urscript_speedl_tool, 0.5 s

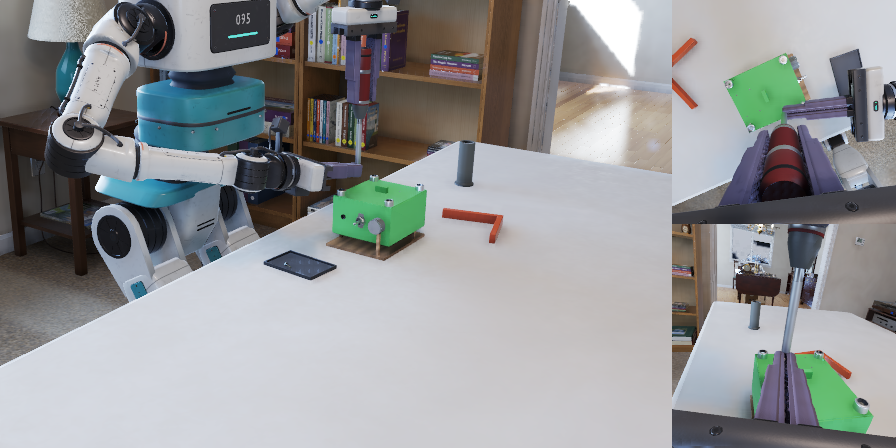R 51 468 1633, 73 15 66, 67 0 -74, 1. L 60 320 1638, 0 100 0, -74 0 -67, 34. Camera 615, 1 34 94, 100 -3 0

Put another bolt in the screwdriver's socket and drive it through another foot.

speedl(in_tool([0.000, 0.000, 0.000, 0.00, 0.00, 0.00]), a=5) # right
rq_move(255) # right
speedl(in_tool([0.000, 0.000, -0.011, 0.00, 0.00, 0.00]), a=5) # left
rq_move(255) # left
